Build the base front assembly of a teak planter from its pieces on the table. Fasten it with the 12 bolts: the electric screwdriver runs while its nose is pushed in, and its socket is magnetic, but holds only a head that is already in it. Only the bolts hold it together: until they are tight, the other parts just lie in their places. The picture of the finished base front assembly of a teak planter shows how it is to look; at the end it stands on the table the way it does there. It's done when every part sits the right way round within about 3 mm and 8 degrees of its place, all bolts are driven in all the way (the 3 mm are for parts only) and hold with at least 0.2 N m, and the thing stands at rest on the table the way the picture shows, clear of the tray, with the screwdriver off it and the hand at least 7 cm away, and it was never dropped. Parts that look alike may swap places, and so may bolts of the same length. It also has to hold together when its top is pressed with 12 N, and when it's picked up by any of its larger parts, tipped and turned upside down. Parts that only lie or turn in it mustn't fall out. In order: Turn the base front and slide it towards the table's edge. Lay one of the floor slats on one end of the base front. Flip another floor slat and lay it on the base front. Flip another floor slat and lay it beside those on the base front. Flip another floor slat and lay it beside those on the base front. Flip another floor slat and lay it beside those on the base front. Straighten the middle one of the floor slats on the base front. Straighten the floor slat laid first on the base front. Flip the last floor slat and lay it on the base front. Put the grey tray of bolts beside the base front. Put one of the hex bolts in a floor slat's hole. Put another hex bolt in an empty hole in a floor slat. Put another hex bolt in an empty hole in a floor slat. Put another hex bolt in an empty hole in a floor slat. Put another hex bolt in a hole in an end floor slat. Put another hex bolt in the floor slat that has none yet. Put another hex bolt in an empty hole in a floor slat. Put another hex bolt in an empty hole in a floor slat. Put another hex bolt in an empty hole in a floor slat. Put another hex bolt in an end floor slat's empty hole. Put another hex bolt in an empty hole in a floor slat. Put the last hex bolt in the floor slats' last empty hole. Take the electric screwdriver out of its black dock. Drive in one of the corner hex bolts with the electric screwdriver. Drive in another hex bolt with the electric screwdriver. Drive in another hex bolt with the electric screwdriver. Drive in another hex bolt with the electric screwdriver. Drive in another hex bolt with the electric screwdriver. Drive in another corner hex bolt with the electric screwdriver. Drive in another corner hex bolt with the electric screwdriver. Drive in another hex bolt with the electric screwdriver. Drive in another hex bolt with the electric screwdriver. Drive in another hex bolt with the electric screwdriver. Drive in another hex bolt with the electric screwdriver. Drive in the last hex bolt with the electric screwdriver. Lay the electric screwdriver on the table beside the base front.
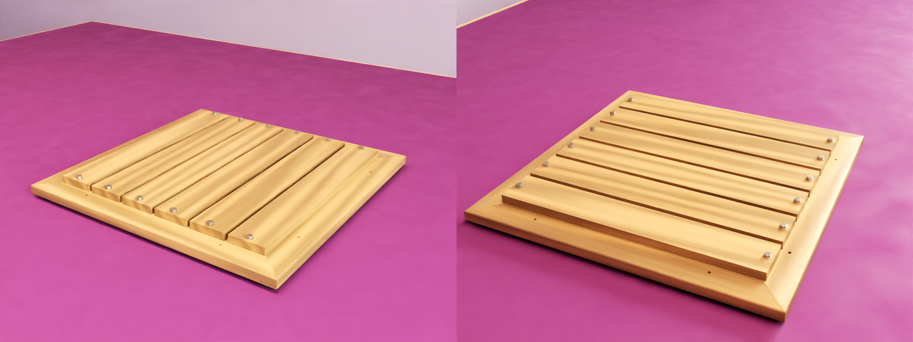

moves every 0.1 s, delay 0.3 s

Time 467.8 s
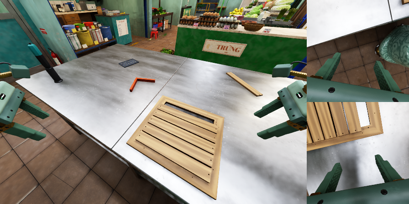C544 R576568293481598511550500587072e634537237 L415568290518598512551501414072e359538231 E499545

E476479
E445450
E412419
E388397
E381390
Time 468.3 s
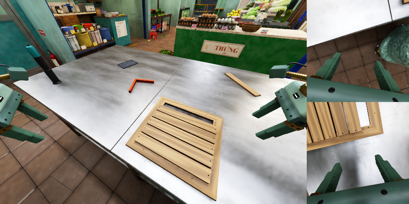C542 R573569296480598510545500589072e634538243 L412569285518598513556501417072e359539224 E497543

E393402
E422429
hold
hold
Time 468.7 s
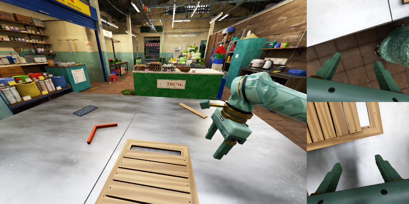C521 R542577317478598502509500600072e618547291 L396578248511598519582501443072e370547171 E474522

hold
hold
hold
hold
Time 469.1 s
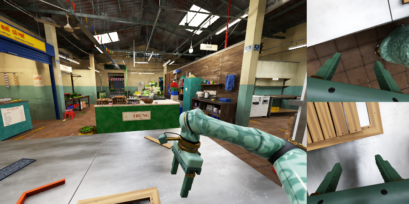C507 R516583326478598496483500598072e597553321 L394584221506598521594501467072e388553141 E459508

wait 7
R501500504500501501500
R501500511501503501500
R502501525502506503500
R503502538503509505500
R503503547504512506500
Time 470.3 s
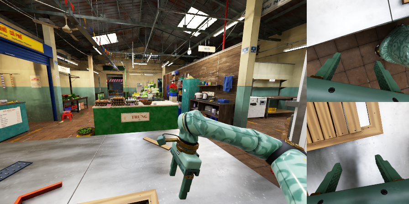C507 R516584328477597497483500599072e597553321 L394584221506598521594501467072e389554140 E459508

R502503549504513506500
R503502550504512506500
R504502552505513507500
R504503552505513508500
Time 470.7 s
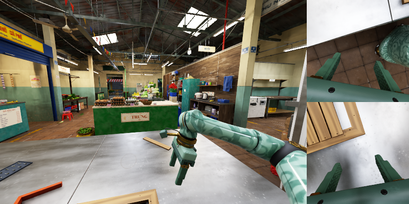C507 R517585344471596504498495600072e598553319 L394584221506598521594501467072e389554140 E459508

R503504551504512507500
R503504549504512507500
R503503547504512508500
R504501548503512509500
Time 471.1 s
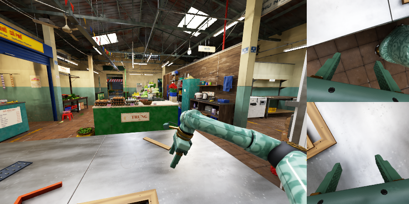C507 R519586366464592515516491598072e597554320 L394584221506598521594501467072e389554140 E459508

R504500551503512509500
R503501551503512509500
R502501549503512509500
R502501547503511510500e485502511
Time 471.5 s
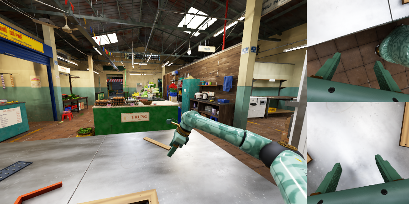C507 R520587384458588523532490594072e595556322 L394584221506598521594501467072e389554140 E459508

R503500546503511510500
R504498549503511510500
R503498550502511510500
R503503545502510509500
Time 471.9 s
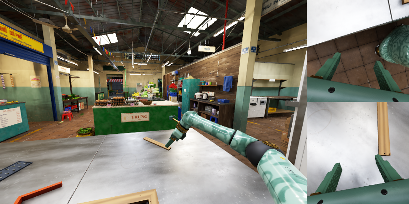C507 R522587406450580534549494587072e586556328 L394583220506598521594501467072e389554140 E459508

R502510535502508507500
R501517523502506505500
R500523511
R500521504
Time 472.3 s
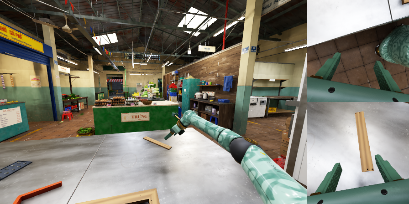C507 R524588425446572543561499579072e574558333 L394582220506598521594501467072e389553140 E459508

R500514501
R500507500
hold
hold
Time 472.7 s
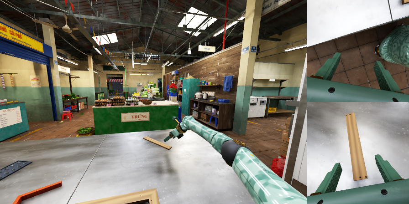C507 R524596430445570545564501577072e571561334 L394582220506598521594501467072e389553140 E459508

hold
hold
hold
hold
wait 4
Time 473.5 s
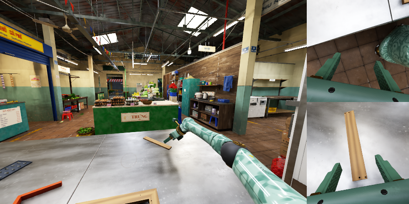C507 R524598430445570546565500576072e571562334 L394582220506598521594501467072e389553140 E459508

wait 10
R501500500500500501490
R500504499
R500510498500500500500
R499517497
R497521497
R497520497
R499516498
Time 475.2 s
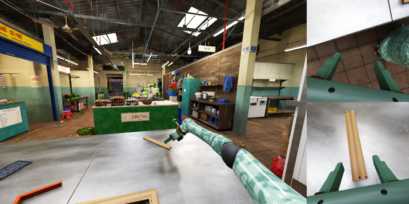C507 R524601430445570546565501576062e572564334 L394582220506598521594501467072e389553140 E459508

R501511499
R501506499
R500502499
R500500500
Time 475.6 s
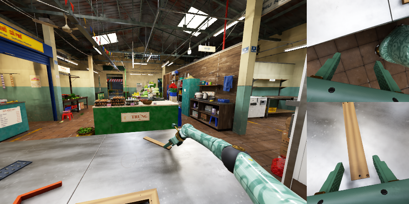C507 R523609429445570546565501576062e572567333 L394582220506598521594501467072e389553140 E459508

hold
hold
R500500500500500500460
R500500500500500500460
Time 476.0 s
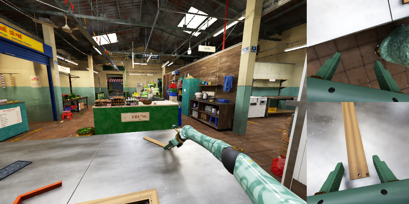C507 R523610429445570546565501576062e572568333 L394582220506598521594501467072e389553140 E459508

R500500500500500500460
R500499499500500500462
hold
hold
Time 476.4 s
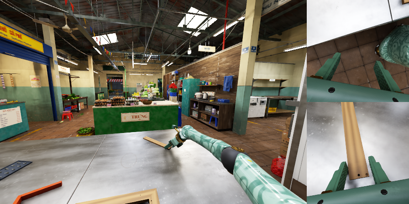C507 R523610429445570546565501576038e572567333 L394582220506598521594501467072e389553140 E459508

hold
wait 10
Re497505499
Re495510498
Re495513498
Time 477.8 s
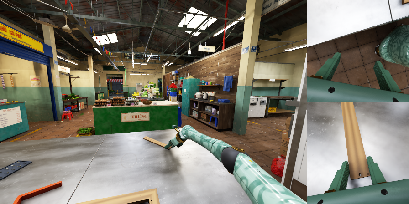C507 R523610429445570546565501576038e572567333 L394582220506598521594501467072e389553140 E459508

Re496514499
R499500500e494514499
Re493514499
Re491514499
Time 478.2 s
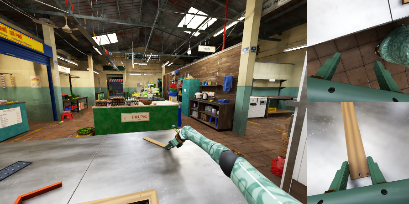C507 R523611429445570546565501576038e569573333 L394583221506598521594501467072e389554140 E459508

Re490513499
Re488512499
Re486512499
Re485512499
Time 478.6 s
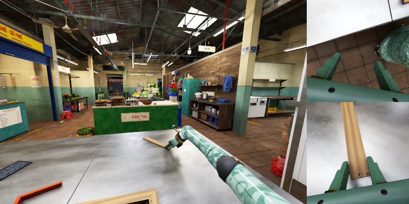C507 R523611429445570546565501576038e566578332 L394583220506598521594501467072e389553140 E459508

Re484511499
Re483509500
R500499500e481507500
Re479505500
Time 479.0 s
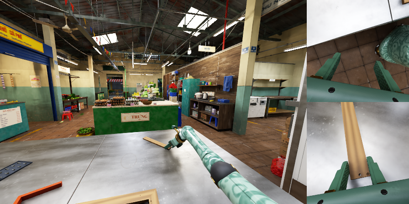C507 R523611429445570546564501576038e560583332 L394583221506598521594501467072e389553140 E459508

Re479503500
Re479501501
Re479499501
Re479498501
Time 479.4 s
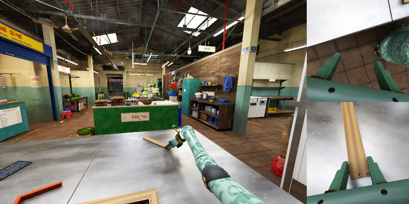C507 R523611429445570546564501576038e552586332 L394583221506598521594501467072e389553140 E459508

Re479495502
Re480493502
Re481491502
R500499500e483489502
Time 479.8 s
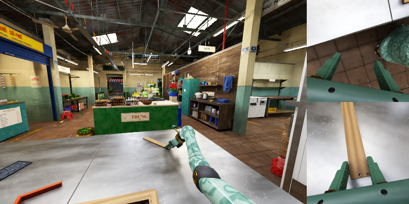C507 R523611429445570546565501576038e543585333 L394583221506598521594501467072e389553140 E459508

Re484487502
R500496500
R499491500
R500480500
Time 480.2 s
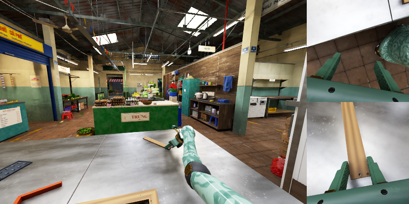C507 R523611429445570546564501576038e536581333 L394583221506598521594501467072e389553140 E459508

R501469500
R502463499
R503461498500498500500
R503467489500493499500e494478504
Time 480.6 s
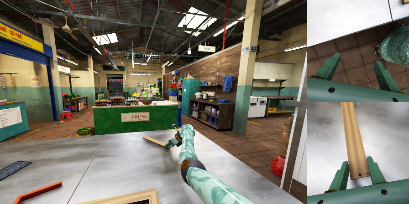C507 R523606429445570546565501576038e533577334 L394583221506598521594501467072e389553140 E459508

R505476477499488497500
R506488462498481495500
R509497450497475494500
R510502446497472495500
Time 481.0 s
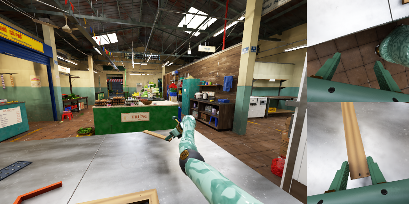C507 R524592426443571542559500580038e530569335 L394583221506598521594501467072e389553140 E459508

R511502446498472495500
R511501447498471496500
R510501447497470498500
R509499447497470500500
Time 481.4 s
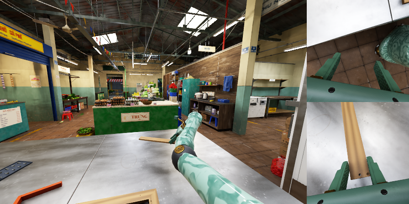C507 R527590409438576523533498595038e524565334 L394583221506598521594501467072e389553140 E459508

R510497447497471501500
R510497448497472502500
R510498450497472504500
R511498450497472505500
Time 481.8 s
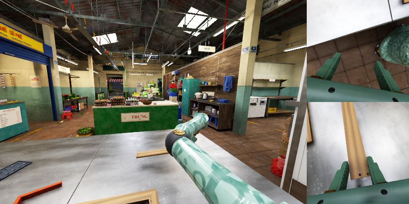C507 R531591384437577491486500599038e518544332 L394583221506598521594501467072e389553140 E459508

R511497452497474506500
R509498461497479506500
R505499475498486504500
R503500487499493502500
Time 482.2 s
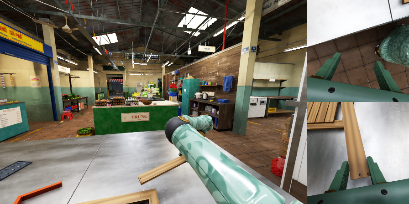C507 R535590363442573465449501586038e518534330 L394583221506598521594501467072e389553140 E459508

hold
hold
hold
hold
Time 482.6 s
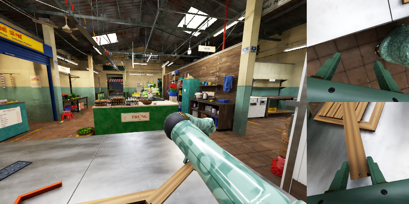C507 R536590353445570453435500576038e517533329 L394583221506598521594501467072e389553140 E459508

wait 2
L501500500
R500500499 Le501496499
hold
L500500499e503491497
R500501500 Le503489496
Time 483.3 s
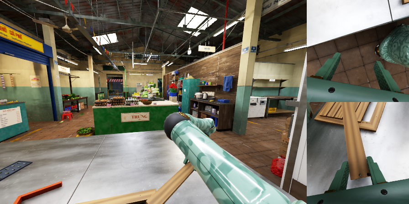C507 R536590353445570453435500576038e517534329 L394584221506598521594501467072e389553140 E459508

R501500500500500500500 Le504487496
R501501500e504497498 Le503487497
Le504485496
Le504484496
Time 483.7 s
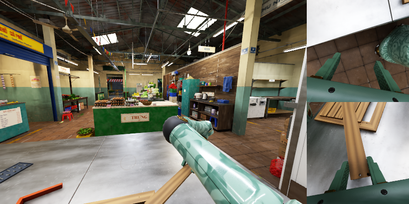C507 R534595356445570453435500576038e516538331 L392589223506598521594501467072e388554141 E459508

Re506496495 Le504483497
Re506497495 Le504483497
Re507496495 Le504482497
Re508496495 Le504482498
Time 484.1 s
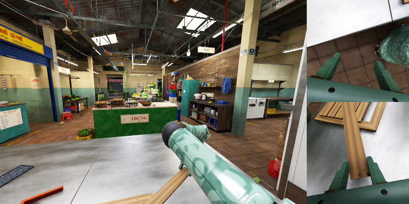C507 R532603359446569453435500576038e515543333 L389597226506598521594501467072e387555143 E459508

Re508495494 Le504482498
Re509495494 Le504482499
Re509495494 Le503483499
Re509495494 Le503484500
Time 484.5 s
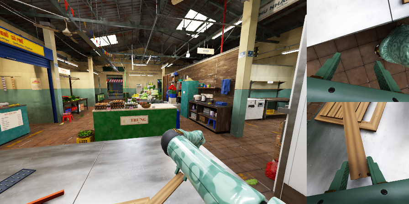C507 R528614363446569453435500576038e515552335 L386607230506598521594501467072e385558146 E459508

R500499499e509495494 Le503485500
Re509495495 Le503486500
Re508496496 Le502487500
R501499500e508496496 Le502488500
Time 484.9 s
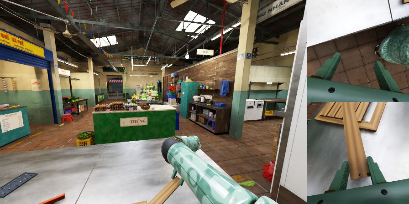C507 R525624367446569453435500576038e516560336 L382617234506598521594501467072e383561150 E459508

L500498500
Re506496497 Le502491500
R500499499
R500497500e506496497 Le502492500
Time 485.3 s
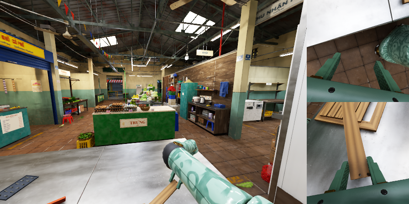C507 R523630369446569453435500576038e517565337 L380623236506598521594501467072e381564152 E459508

L501499499
hold
hold
hold
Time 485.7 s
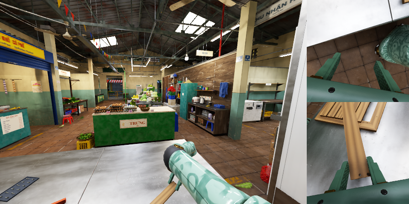C507 R521634371445569453435500576038e518568337 L379628238506598521594501467072e381565154 E459508

hold
hold
hold
hold
B500500499
